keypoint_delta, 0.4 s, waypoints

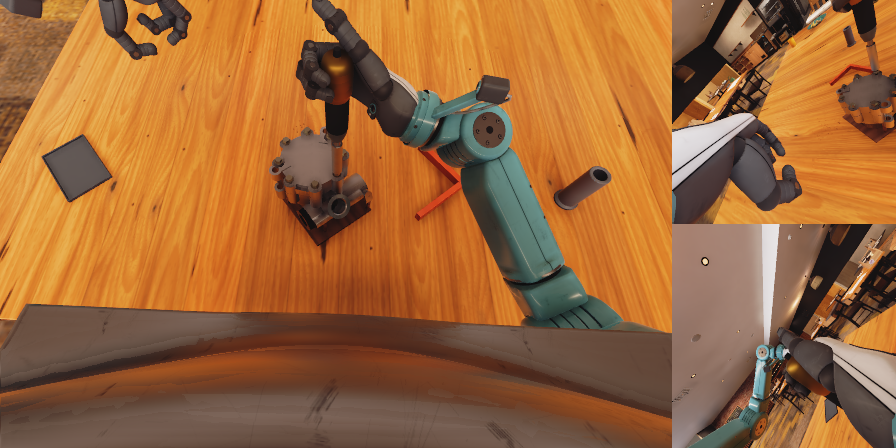R -42 242 258, -85 -27 -46, -46 -8 89, 0, tips 66 95 79, 21 45 87, 5 39 80. L -257 335 431, 0 100 1, -78 0 -62, 8, tips 18 -30 107, 18 -64 108, 7 -43 74. Base. Head 3 66. Camera 594, 0 92 40, 100 0 0

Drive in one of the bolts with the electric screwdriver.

R502501500500499499500499499t498501501i500499494m501501494 L500500500496500497503500502t500500499i500500500m500500500
